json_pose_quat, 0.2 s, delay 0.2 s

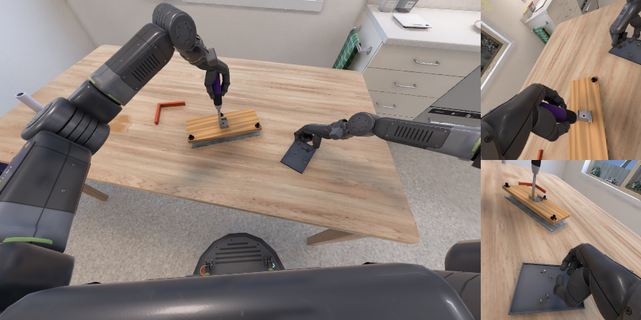R 482 -270 35, -13 28 -95, 87 48 2, 2, tips 17 35 106, 18 59 107, 6 43 74, -10 40 66, -22 39 60. L 604 42 206, -2 10 -99, -66 74 9, 23, tips 14 -26 124, 23 -63 125, 6 -64 125, -10 -43 56, -22 -42 51. Base. Head -3 53. Camera 108 -7 556, 53 -3 -85, -6 -100 0
{"right": {"position": [0.482, -0.270, 0.035], "rotation": [0.130, -0.500, -0.852, -0.089], "gripper": 0.002, "thumb": [0.017, 0.035, 0.106], "index": [0.018, 0.059, 0.107], "middle": [0.006, 0.043, 0.074], "ring": [-0.010, 0.040, 0.066], "little": [-0.022, 0.039, 0.060]}, "left": {"position": [0.604, 0.042, 0.206], "rotation": [0.007, -0.355, 0.933, 0.051], "gripper": 0.023, "thumb": [0.014, -0.026, 0.124], "index": [0.023, -0.063, 0.125], "middle": [0.006, -0.064, 0.125], "ring": [-0.010, -0.043, 0.056], "little": [-0.022, -0.042, 0.051]}, "base": [0.000, 0.000, 0.000], "head": [-0.059, 0.922]}

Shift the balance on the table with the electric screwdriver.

{"right": {"position": [0.482, -0.270, 0.034], "gripper": 0.001, "thumb": [0.018, 0.035, 0.106], "little": [-0.021, 0.039, 0.060]}, "left": {"position": [0.605, 0.042, 0.206], "rotation": [0.009, -0.355, 0.933, 0.049], "gripper": 0.008, "thumb": [0.017, -0.051, 0.115], "index": [0.022, -0.052, 0.121], "middle": [0.005, -0.057, 0.122], "little": [-0.021, -0.042, 0.051]}, "base": [0.007, 0.009, -0.016]}
